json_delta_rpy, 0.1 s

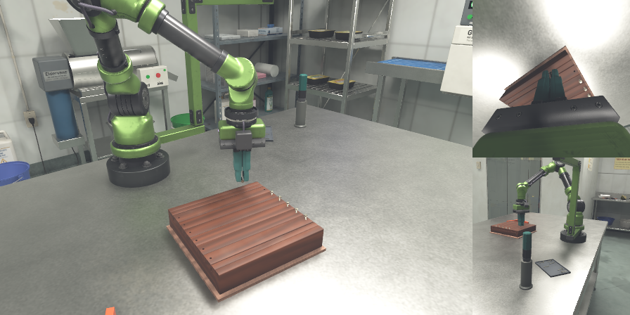R 321 113 86, 0 0 -100, 53 85 0, 6. Camera 847 -312 432, -72 56 -41, 62 78 -2

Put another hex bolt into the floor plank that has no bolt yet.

{"arm": {"position": {"x": -0.3, "y": 0.1, "z": -1.9}, "grip": 0.00}}
